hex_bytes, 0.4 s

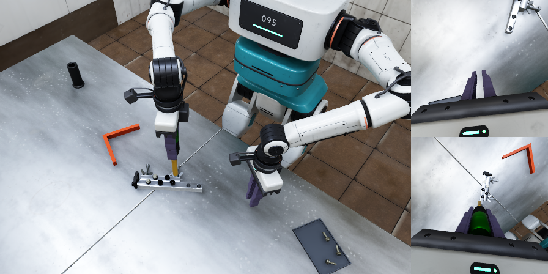R -81 744 590, 0 100 0, 8 0 100, 36. L 141 890 523, -9 100 -2, -29 0 96, 16. Base. Camera 1723, 1 76 65, 100 -1 0

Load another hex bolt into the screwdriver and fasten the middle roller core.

800800800800800800FFF5625FE7828296F7225DFF800800800
